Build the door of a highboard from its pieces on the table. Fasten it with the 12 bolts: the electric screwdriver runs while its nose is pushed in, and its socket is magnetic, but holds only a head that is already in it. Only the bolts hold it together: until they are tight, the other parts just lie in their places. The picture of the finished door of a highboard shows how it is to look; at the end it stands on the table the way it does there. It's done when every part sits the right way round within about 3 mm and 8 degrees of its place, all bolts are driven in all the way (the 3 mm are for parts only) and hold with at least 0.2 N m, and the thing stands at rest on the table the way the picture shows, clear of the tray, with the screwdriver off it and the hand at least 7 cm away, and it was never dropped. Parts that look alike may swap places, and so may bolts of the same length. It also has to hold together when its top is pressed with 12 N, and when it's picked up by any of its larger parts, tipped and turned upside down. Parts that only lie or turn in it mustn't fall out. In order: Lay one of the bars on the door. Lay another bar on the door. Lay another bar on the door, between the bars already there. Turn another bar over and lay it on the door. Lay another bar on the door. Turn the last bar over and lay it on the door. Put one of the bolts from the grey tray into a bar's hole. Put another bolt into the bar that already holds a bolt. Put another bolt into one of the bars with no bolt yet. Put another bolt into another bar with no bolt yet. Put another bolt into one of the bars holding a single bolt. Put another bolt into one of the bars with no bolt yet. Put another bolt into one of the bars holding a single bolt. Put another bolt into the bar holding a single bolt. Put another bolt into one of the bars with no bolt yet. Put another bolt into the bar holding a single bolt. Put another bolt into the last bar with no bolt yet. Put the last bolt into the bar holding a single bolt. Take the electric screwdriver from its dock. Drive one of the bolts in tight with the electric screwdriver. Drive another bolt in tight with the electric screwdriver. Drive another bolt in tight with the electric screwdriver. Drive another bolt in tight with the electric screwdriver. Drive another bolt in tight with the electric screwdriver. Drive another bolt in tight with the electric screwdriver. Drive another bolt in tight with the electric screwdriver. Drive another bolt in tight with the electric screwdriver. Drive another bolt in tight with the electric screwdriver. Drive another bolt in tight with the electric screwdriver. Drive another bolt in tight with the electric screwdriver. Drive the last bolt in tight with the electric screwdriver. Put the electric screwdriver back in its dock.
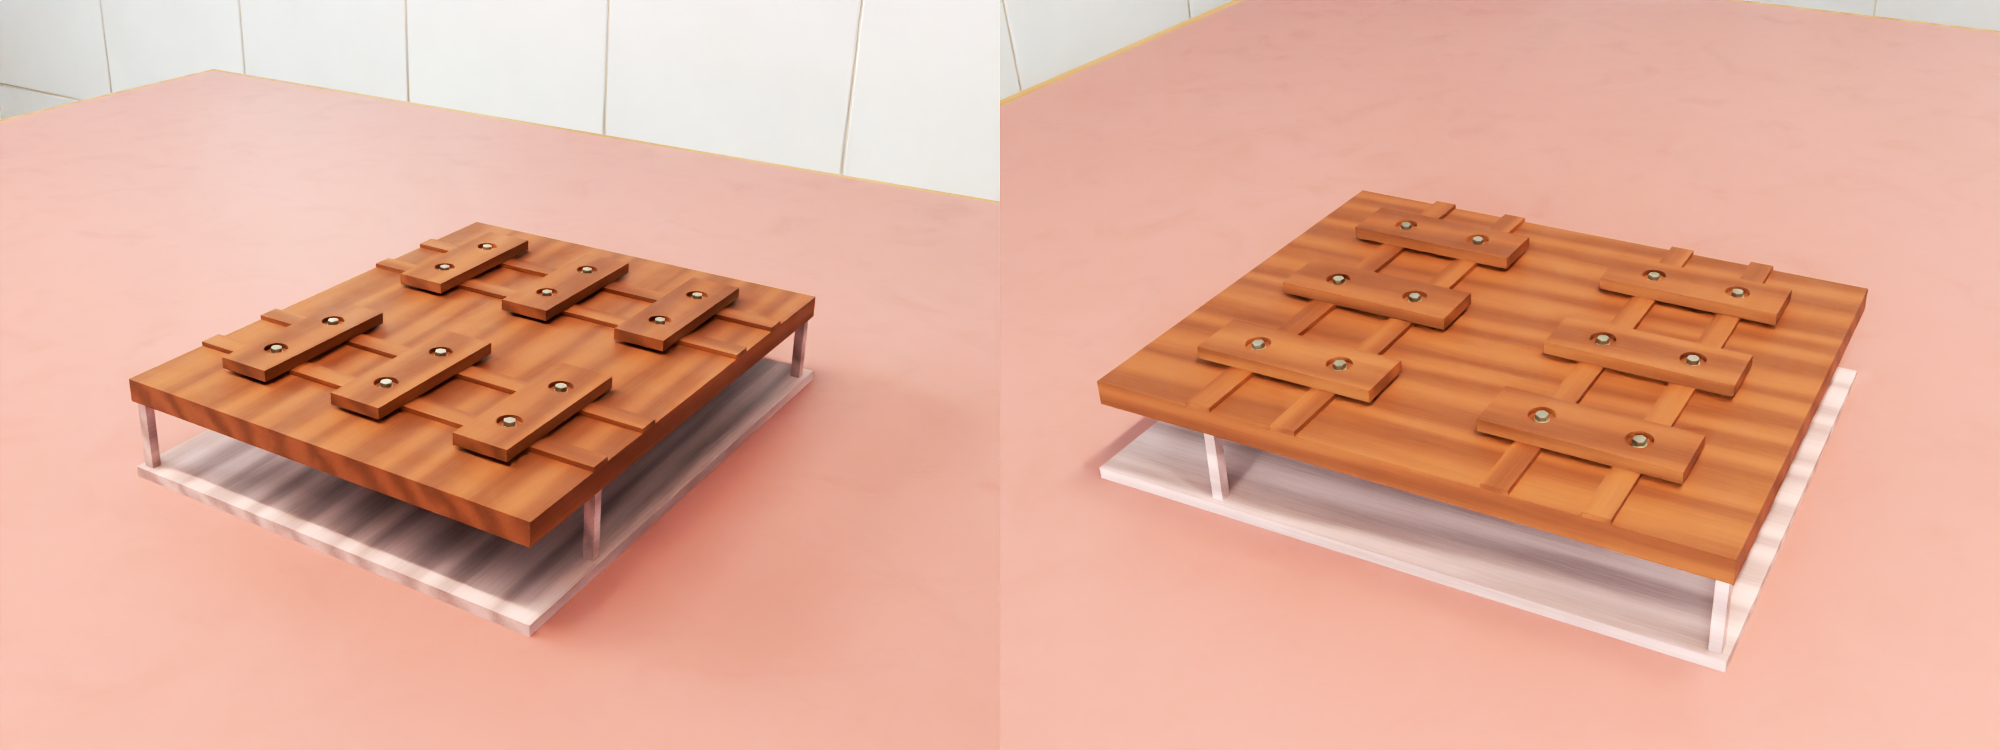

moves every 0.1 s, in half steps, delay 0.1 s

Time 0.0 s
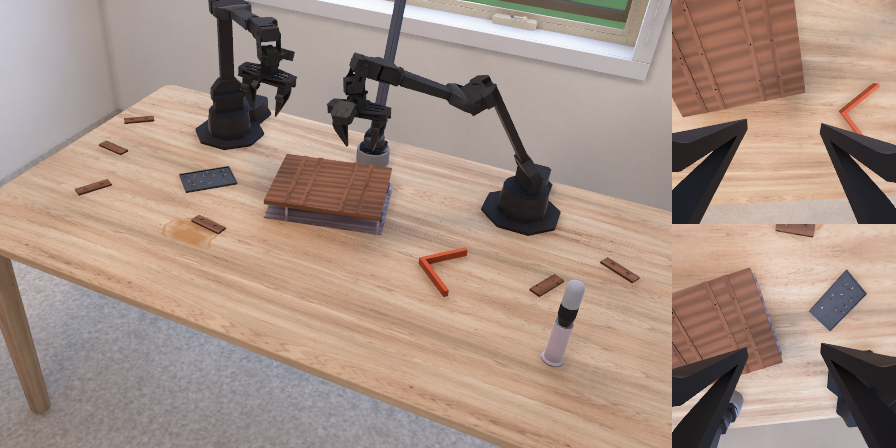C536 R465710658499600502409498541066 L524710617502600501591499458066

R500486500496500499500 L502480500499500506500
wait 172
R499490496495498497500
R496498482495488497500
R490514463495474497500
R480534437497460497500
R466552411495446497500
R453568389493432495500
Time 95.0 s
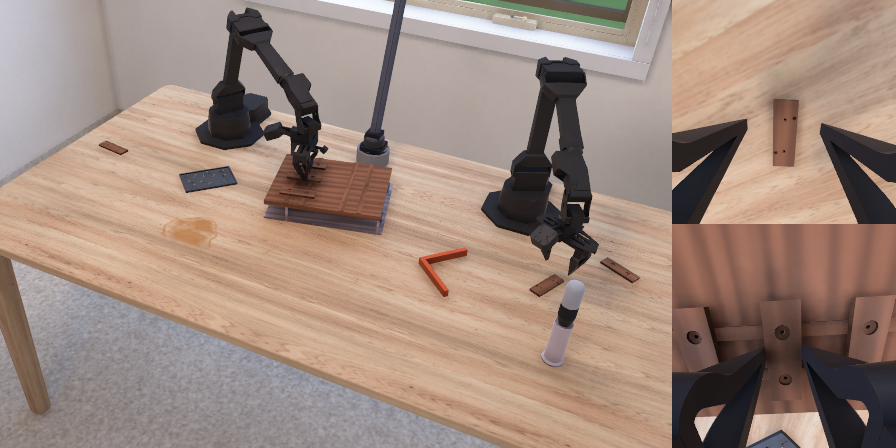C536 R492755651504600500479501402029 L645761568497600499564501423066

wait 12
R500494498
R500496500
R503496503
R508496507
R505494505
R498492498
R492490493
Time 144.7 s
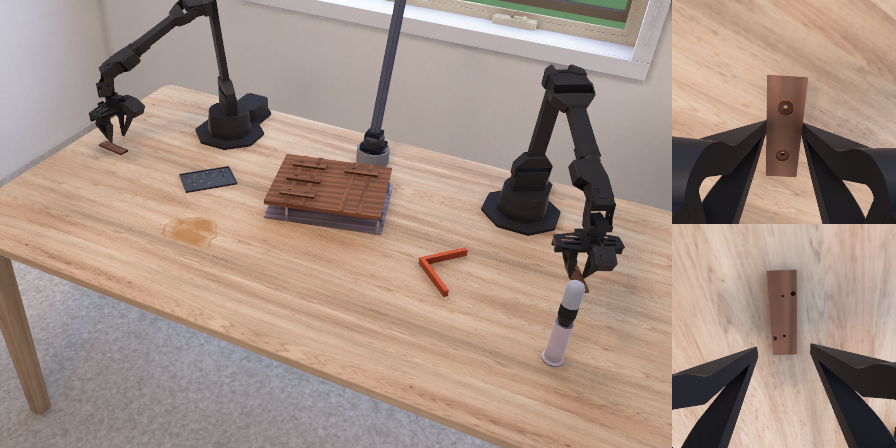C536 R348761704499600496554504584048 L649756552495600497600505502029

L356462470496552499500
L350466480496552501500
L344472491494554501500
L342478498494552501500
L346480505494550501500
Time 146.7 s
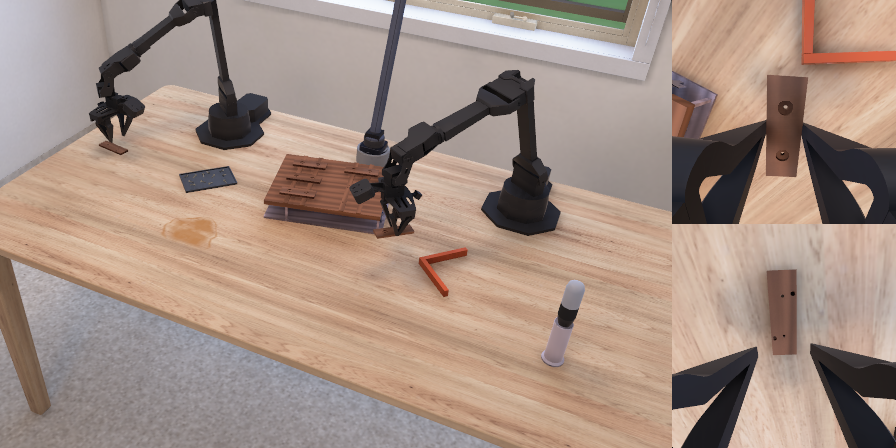C536 R348761704499600496554504584048 L544748586495600504528505404029

L414472621497544505500
L419474624497542505500
L425476627497542505500
L431480626497540507500
L440486618497536507500
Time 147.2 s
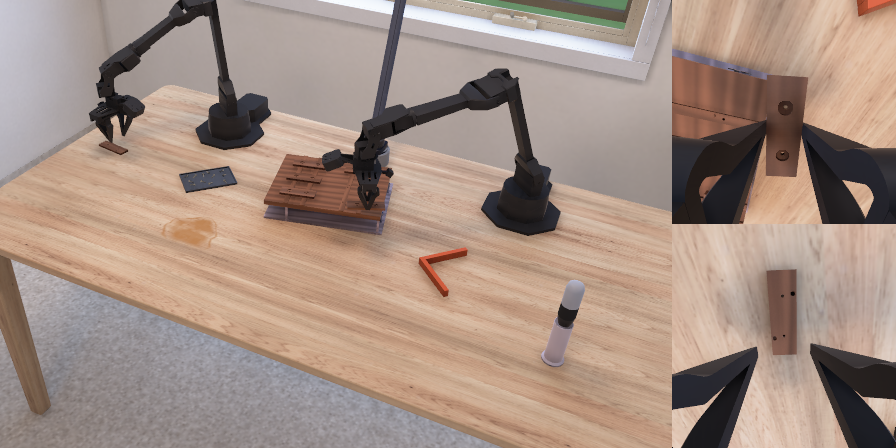C536 R348761704499600496554504584048 L529746611496600505500505400029

L450494599497528507500
L466504569498520502500
L480510541
L490508519
L492500508
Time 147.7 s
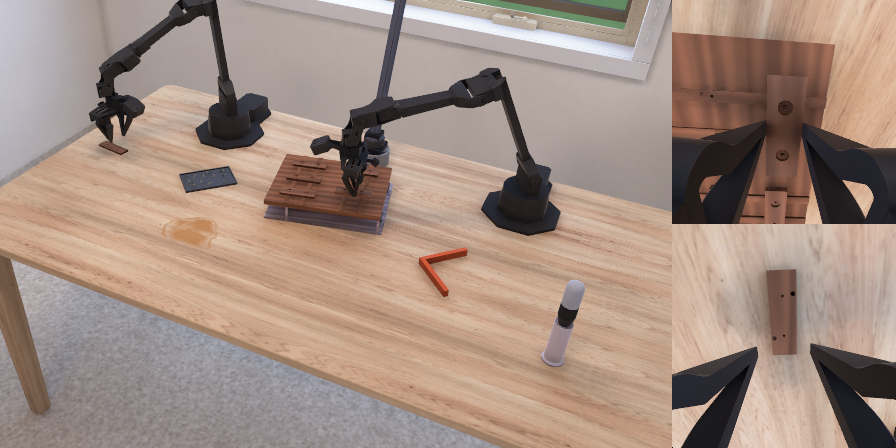C536 R348761704499600496554504584048 L523749627497600505485504401029

hold
L497494505
hold
hold
hold
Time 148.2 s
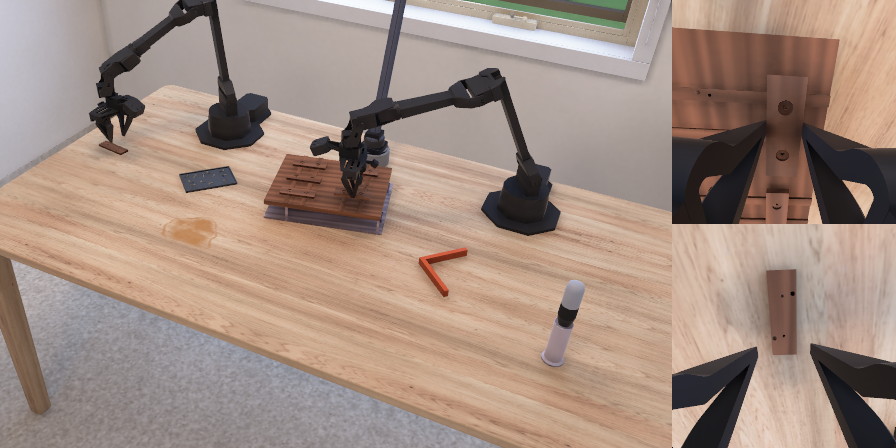C536 R348761704499600496554503584048 L522750627497600505485504401029

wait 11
L497490503
hold
L496494501501500504500
L498500500
L498506500
L500510500
L500508500
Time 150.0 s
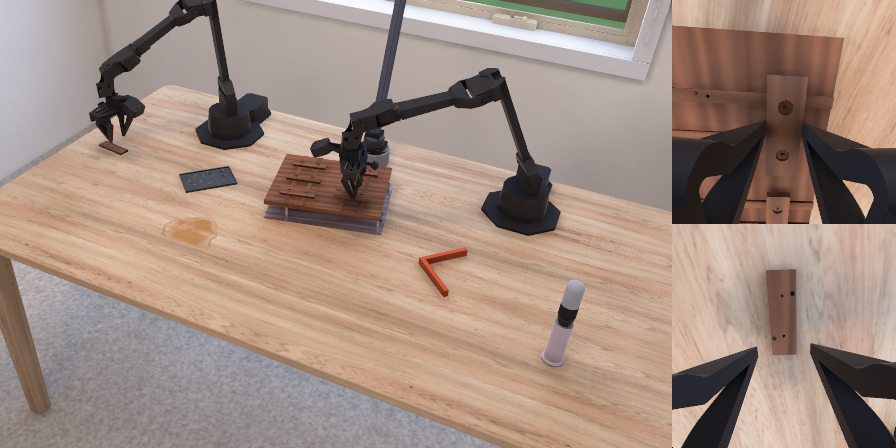C536 R348761705499600497554503584048 L522751627496600505485504401029

L500504500500500502500
L498500498
L498496498
hold
L498492498501500504500
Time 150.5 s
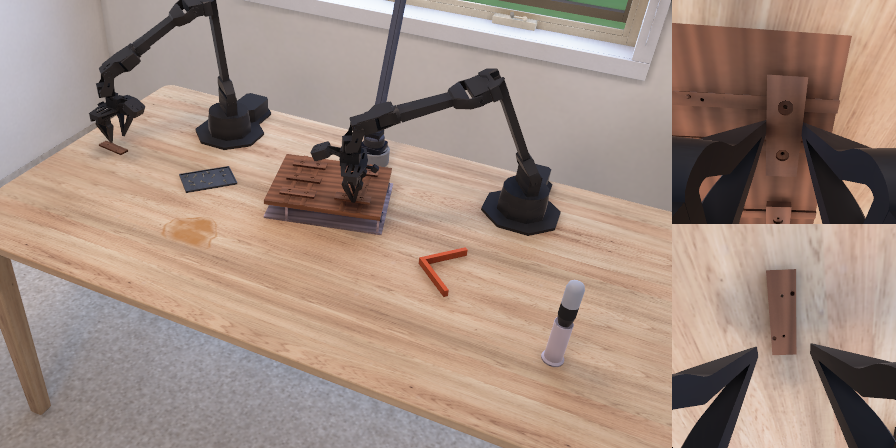C536 R348761705499600497554503584048 L523754628496600505485505401029

hold
hold
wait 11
L497490497
L497492497
L497496497501500504500
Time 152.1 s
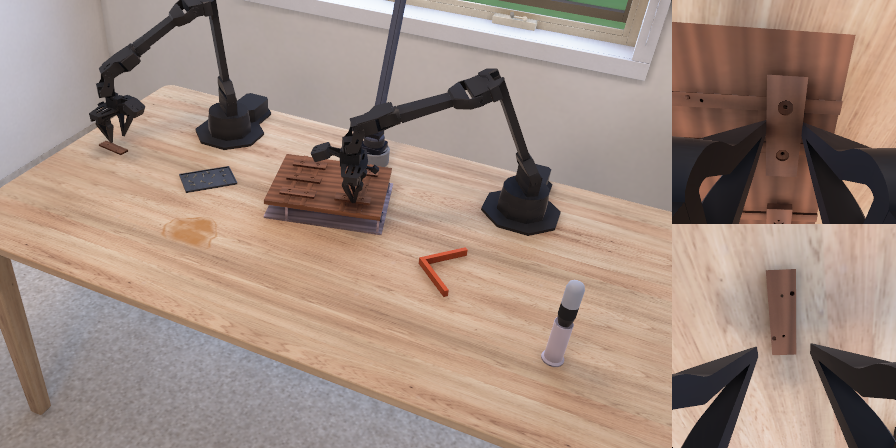C536 R348761705499600497554503584048 L523754628496600506485505401029

L497498495
L497498495
hold
L497496495
hold
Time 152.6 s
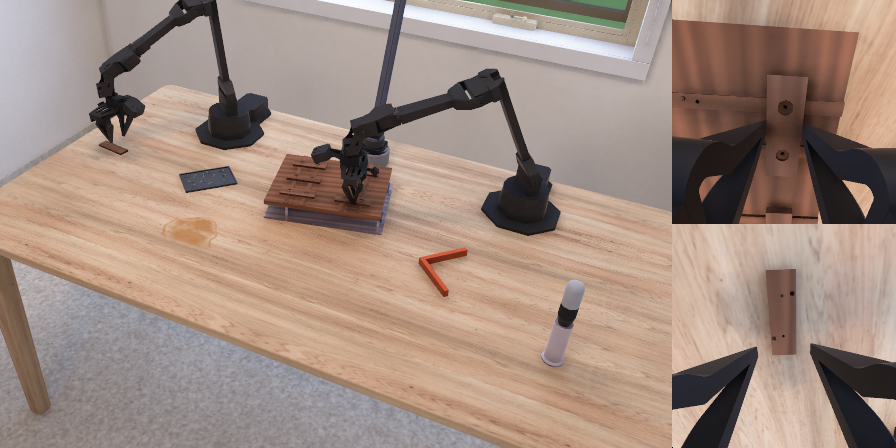C536 R348761705499600497554503584048 L523755628496600506485505401029

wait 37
L497494497500500502515
hold
hold
hold
R496494499498502502495 L495484497499500504500
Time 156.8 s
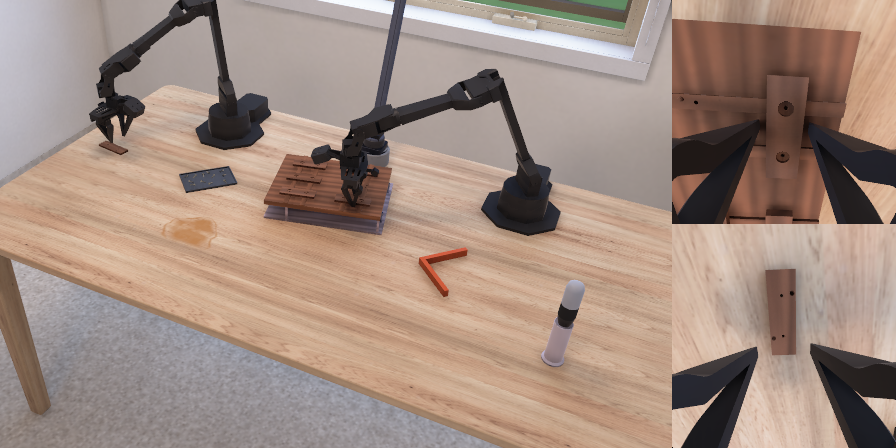C536 R348761705499600497555503584048 L523756628496600506485506401044

R496500499 L493468497498500509500
R496506499498504500500 L491452498498500511500
R498518500 L491440498
R498526502500506500500 L491432498502498510500
R497534503 L485432497510496508500
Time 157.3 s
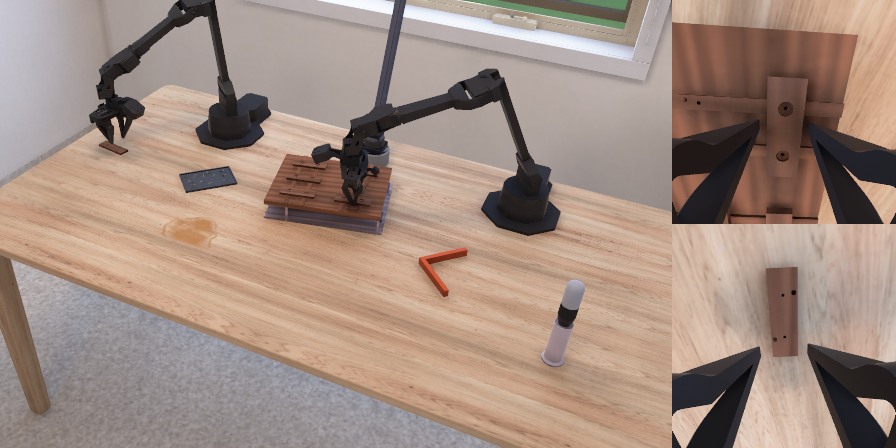C536 R348763704499600496555504583043 L523754628497600506485506401044

R495536505500506500500 L481436496518490506500
R497532505 L476434493530482506500
R497524505 L474440491540476504504
R497514505 L472446492548472504500
R498508502498502502460 L469446490554468503500
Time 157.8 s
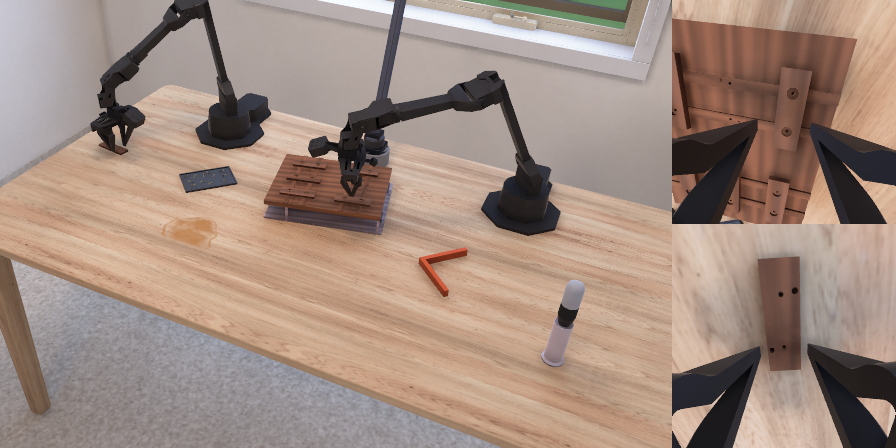C536 R348770705500600497556503582043 L521746628495597523494522403048

R498502502498502502460 L467446491556466502500
R497500503498502502461 L467446491558464502500
L468446493558464502500
L468448493558464502500
L468448493558462502500
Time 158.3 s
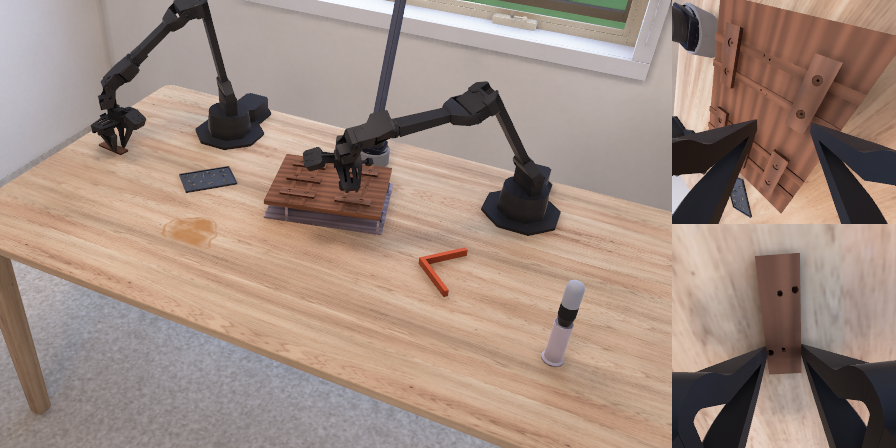C536 R348771705499600496557503582030 L516740627488582556516557419048

L469448490559462499500
L469452488559460499500
L470454486559460497500
L472454486559460497500
L474452485559460497500
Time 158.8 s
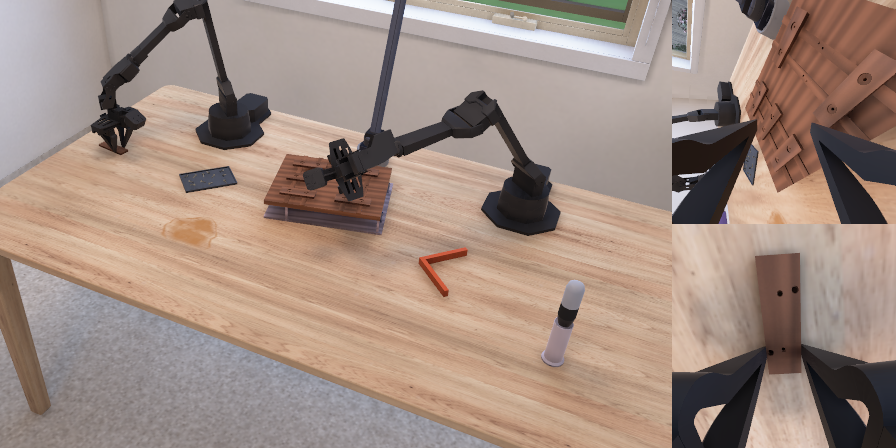C536 R348771705499600496557503582029 L511733626473556578536581454048

L476438485558458502500
L476428483556458502500
L475426481556458502500
L475420481554458504500
L477420480554458504500
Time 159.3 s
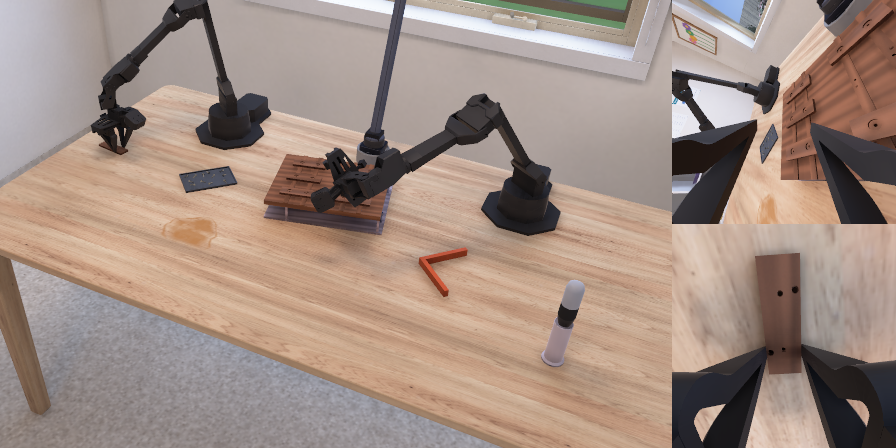C536 R348771705499600496557503582029 L506728623452525584546589500048

L478424482554458504500
L477428487554460504500
L477432491552462505500
L478432493552462505500
L479434496554462504500
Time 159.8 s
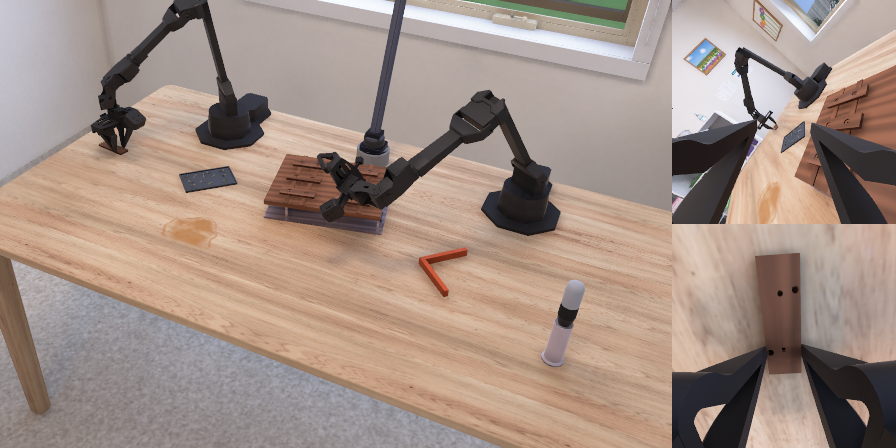C536 R348771705499600496557503582029 L501721620430497572542579545048

L481434496554460504500
L482434494553460507500
L486436491548464506500
L488440490541468507500
L492444492530476508500
